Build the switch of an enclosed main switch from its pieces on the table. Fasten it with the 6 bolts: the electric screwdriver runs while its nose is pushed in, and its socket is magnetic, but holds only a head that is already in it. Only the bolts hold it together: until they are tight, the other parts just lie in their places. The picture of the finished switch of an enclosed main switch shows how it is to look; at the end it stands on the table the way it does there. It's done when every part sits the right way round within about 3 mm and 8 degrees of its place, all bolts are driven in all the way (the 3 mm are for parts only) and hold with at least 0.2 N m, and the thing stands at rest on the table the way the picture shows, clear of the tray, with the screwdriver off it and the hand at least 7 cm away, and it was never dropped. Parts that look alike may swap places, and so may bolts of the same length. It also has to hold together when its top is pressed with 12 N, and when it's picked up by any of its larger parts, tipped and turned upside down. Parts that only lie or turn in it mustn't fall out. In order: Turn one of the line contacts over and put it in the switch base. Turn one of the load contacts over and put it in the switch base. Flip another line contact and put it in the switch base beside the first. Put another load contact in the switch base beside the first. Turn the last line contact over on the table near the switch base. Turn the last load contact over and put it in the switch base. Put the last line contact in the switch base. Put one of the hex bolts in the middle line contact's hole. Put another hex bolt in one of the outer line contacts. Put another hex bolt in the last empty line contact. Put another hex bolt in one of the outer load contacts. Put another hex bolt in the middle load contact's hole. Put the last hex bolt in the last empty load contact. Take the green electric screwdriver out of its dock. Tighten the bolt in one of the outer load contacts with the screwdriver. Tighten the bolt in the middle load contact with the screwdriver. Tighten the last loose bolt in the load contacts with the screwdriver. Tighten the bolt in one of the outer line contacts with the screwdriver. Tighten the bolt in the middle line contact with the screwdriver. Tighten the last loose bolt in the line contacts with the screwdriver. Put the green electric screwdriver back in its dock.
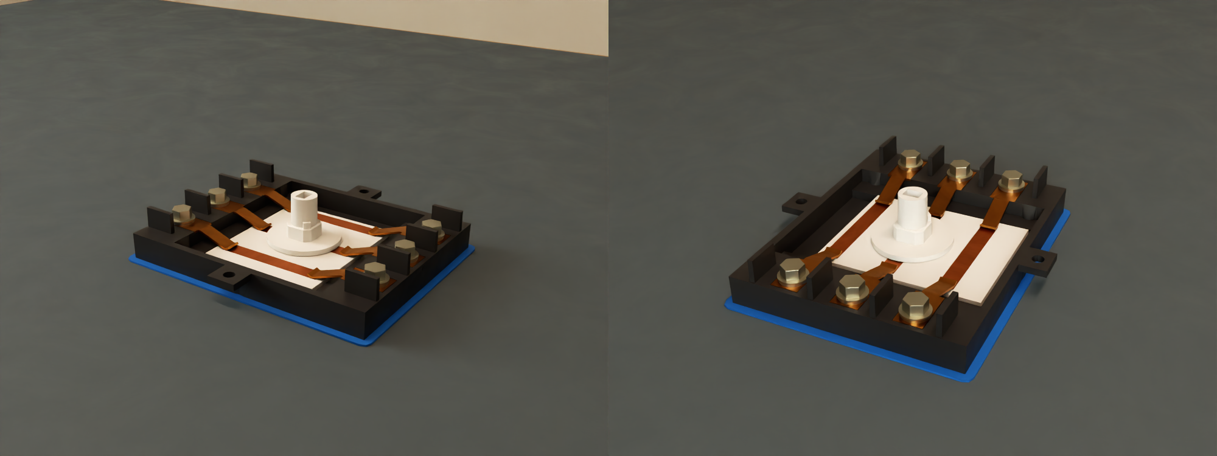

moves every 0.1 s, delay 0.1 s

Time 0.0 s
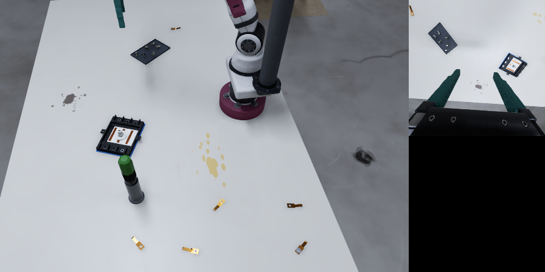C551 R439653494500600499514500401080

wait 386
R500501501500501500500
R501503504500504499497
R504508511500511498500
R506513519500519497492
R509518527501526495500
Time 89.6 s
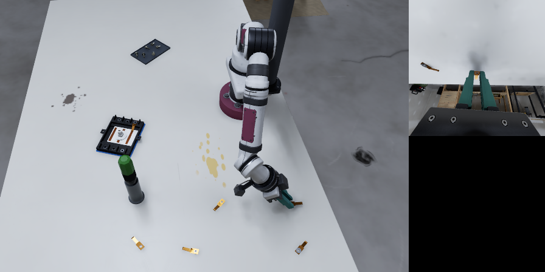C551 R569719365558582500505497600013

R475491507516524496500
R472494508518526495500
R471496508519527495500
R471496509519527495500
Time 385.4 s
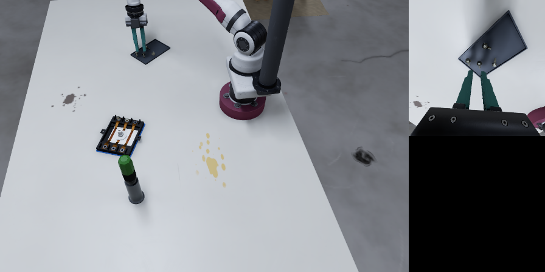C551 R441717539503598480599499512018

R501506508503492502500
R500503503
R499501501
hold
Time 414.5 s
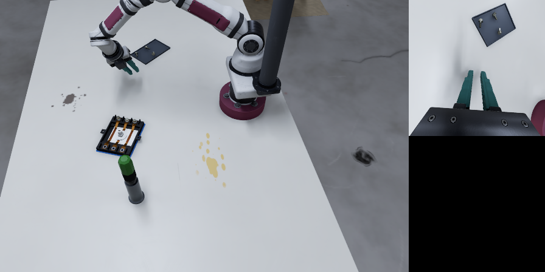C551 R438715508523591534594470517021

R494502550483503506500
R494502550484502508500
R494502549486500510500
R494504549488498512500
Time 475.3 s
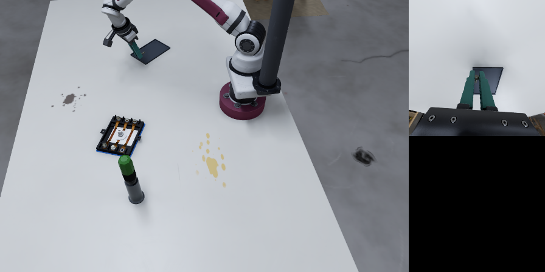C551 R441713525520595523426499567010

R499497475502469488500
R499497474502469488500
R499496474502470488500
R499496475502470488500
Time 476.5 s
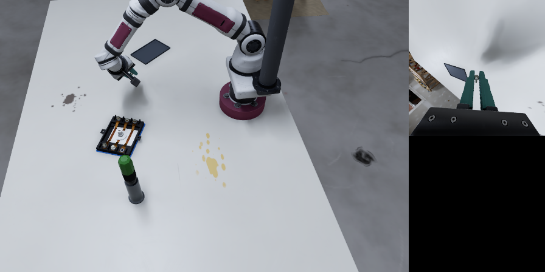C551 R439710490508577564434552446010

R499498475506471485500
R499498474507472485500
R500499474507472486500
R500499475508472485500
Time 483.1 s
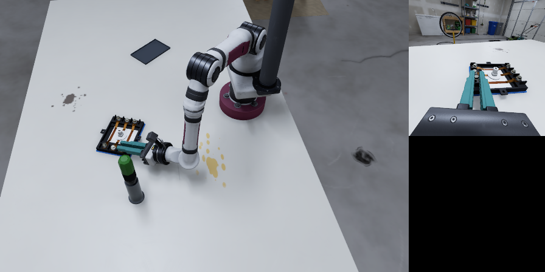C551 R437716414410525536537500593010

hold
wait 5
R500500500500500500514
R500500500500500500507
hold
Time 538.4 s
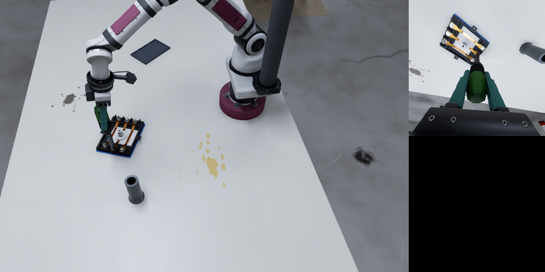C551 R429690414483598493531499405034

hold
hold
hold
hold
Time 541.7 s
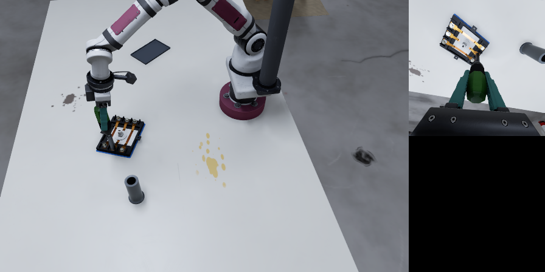C551 R429690414483598493531499405034

R500495501
R500491501
R499485502500500500500
R495485506497500500500
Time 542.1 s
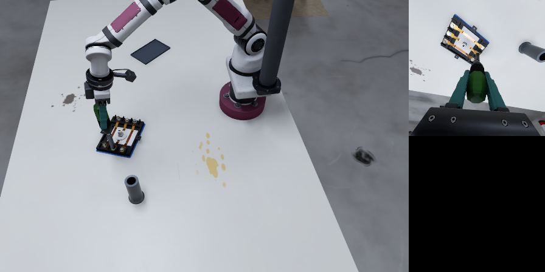C551 R429688415483598493531499405034

R490490511493500500500
R487495515490499500500
R485498518489500500500
R486500516491500500500
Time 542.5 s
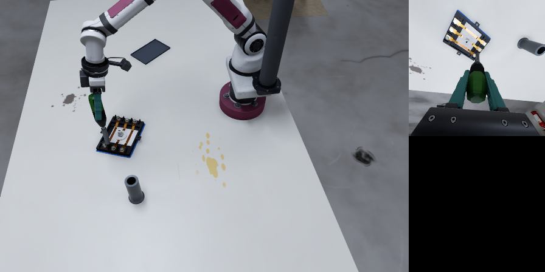C551 R424684421483597480531486406034

R491500511495500500500
R496500505498500500500
R498499502
hold
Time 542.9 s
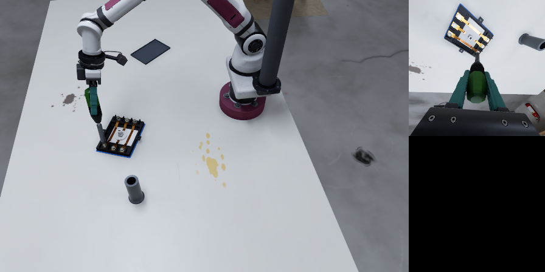C551 R421685424483595475531481407034

hold
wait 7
R500499500499500500500
hold
hold
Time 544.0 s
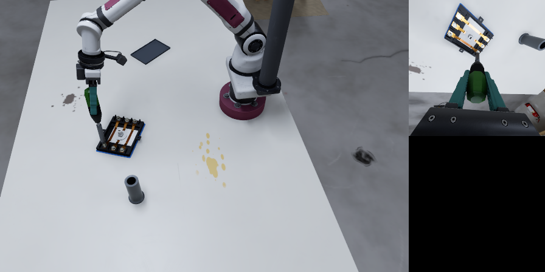C551 R421685424483595475531481407034

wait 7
R501500500
R502502500
R502504499
R501504499
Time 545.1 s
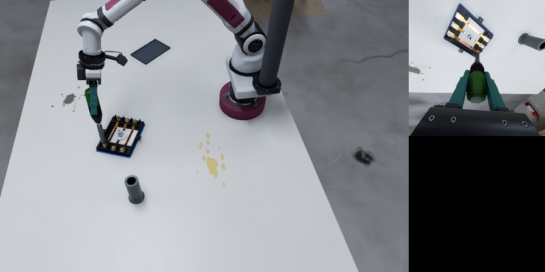C551 R422685423483595475531481407034

R500504499
R500504499
R500503499
R500503500
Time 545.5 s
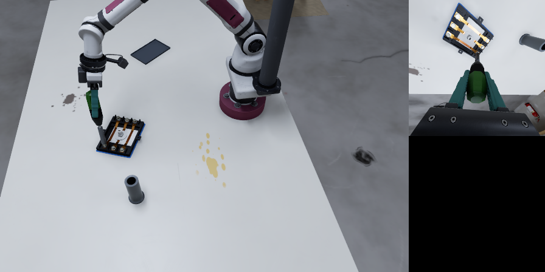C551 R422687423483595475531481407034

R500504500
hold
R500503499
R500503499
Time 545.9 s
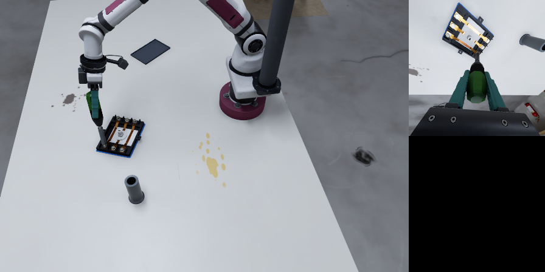C551 R422688423483595475531481407034

hold
R500501500
R500501499501500500500
R500501497502500500500
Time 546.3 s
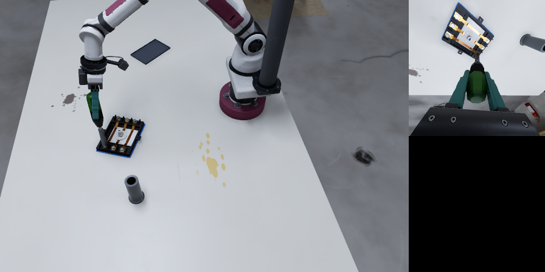C551 R422689423483595475531481407034

R500501496504500500500
R500501495504500500500
R500501495504500501500
R501501495504500501500
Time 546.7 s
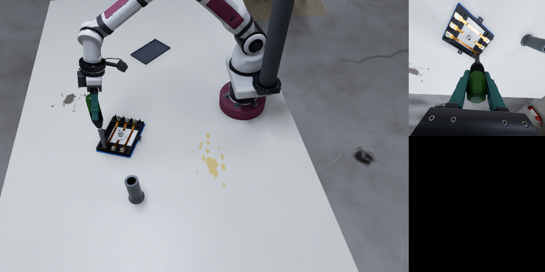C551 R422689421483597480531486406034

R500501496504500500500
R500501497
hold
hold
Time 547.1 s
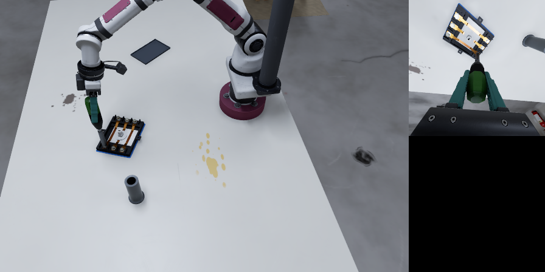C551 R422688420483597484531490405034

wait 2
R500502499501500500500
R501502497502500500500
R501503496503500501500
R501503495504500500500
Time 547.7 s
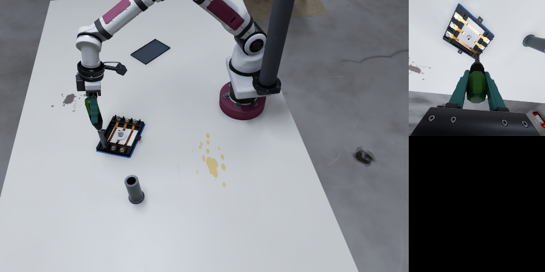C551 R422689419483597486531492405034

R500503495504500500500
R501504496504500500500
R501504496503500500500
R500504497502500500500
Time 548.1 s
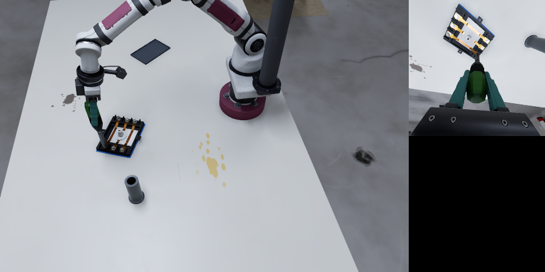C551 R422689417482598491531497405034

R500504498502500500500
R501505499
hold
R500504500
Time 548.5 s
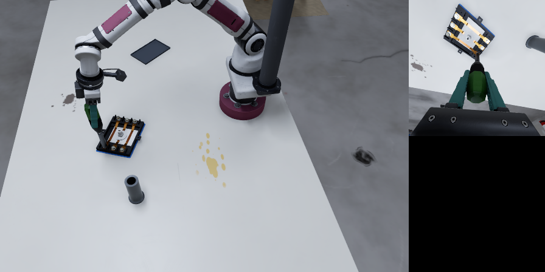C551 R422690416482598494531500405034

hold
R500504500
hold
R500505500
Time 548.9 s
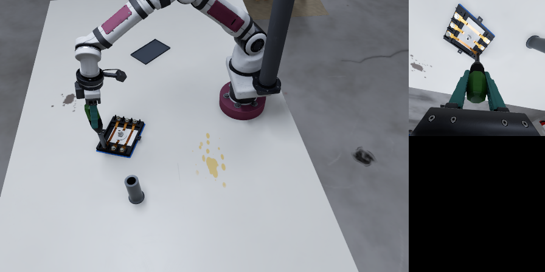C551 R422690416482598494531500405034

hold
hold
hold
R501504500
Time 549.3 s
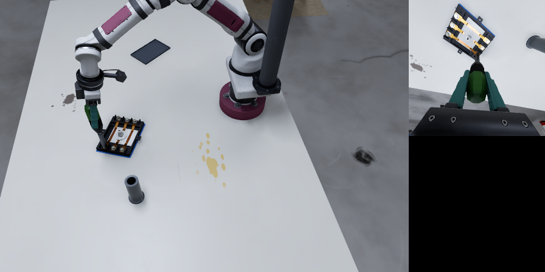C551 R422690416482598494531500405034

hold
R500504500
hold
hold
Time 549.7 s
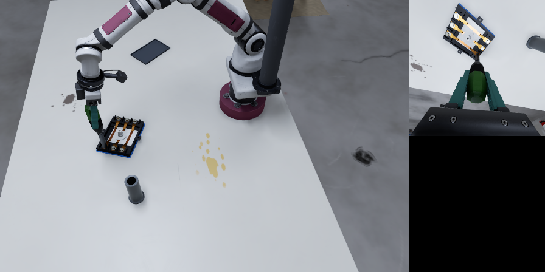C551 R422690416482598494531500405034

hold
hold
hold
R500504501
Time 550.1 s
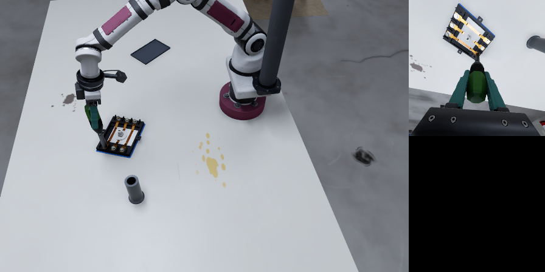C551 R422690416482598494531500405034

hold
hold
hold
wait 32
R500503500
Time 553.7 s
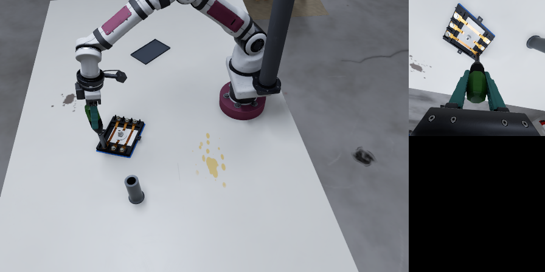C551 R422691416482598493531499405034

R500502500
R501500500
R501496500
R500492501
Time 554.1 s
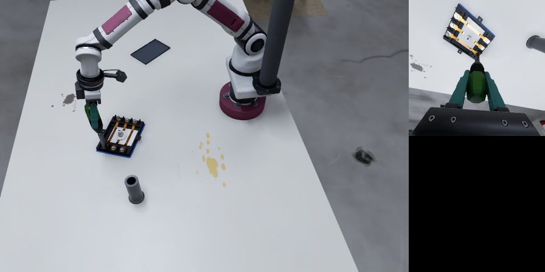C551 R422690416482598494531500405034

R500488502
R502485509
R504488522500500499500
R506493534499500499500
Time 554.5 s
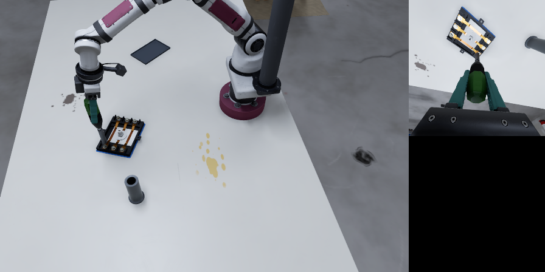C551 R423685421483598493531499405034

R507497543499500499500
R508499547500500499500
R508499548500500498500
R507499541
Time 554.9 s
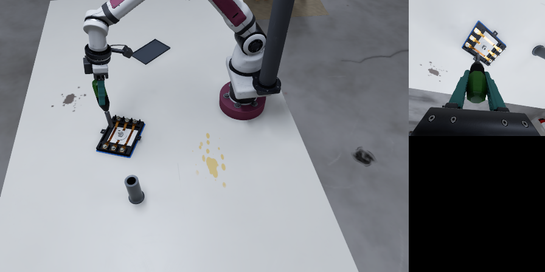C551 R426684439484598491531497405034

R505500527
R503500514
hold
hold
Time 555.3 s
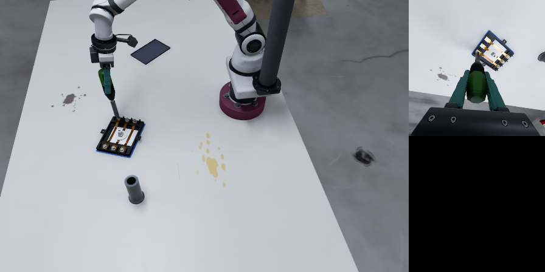C551 R428685447484598492531497405034

R500499500
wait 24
R500500500
R501502500
R501503500
R500504500
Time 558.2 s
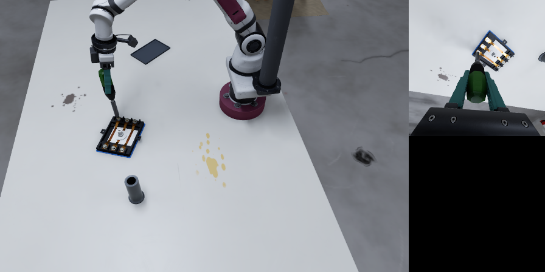C551 R428686447484598492531497405034

R500504499
R500503499
R500503500
R500504500
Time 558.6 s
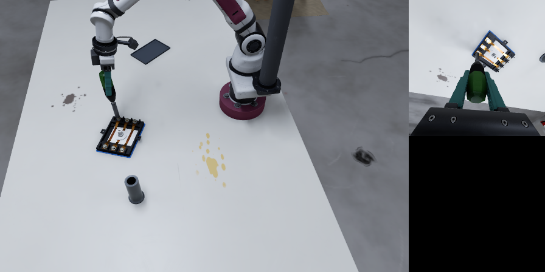C551 R428687447484598492531497405034

R501504500
R501504500
hold
hold
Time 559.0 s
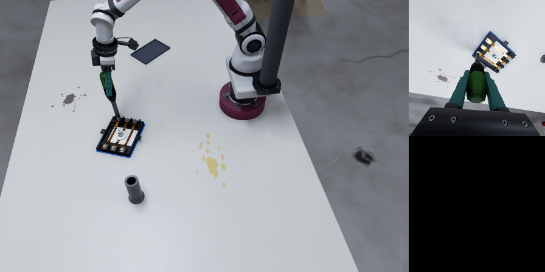C551 R428688447485599493531498405034

R499503500
hold
R500501500
hold
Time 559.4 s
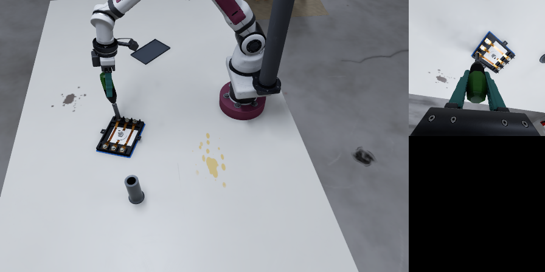C551 R428688447485599492531497405034

R501501499501500502500
hold
R500501500
hold
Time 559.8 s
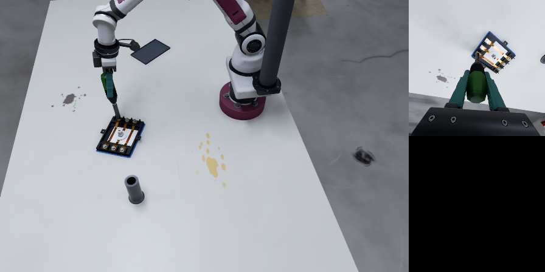C551 R429688447484598492531498405034

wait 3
R500502500
R501503500501500501500
R501503500
R501503500501500501500
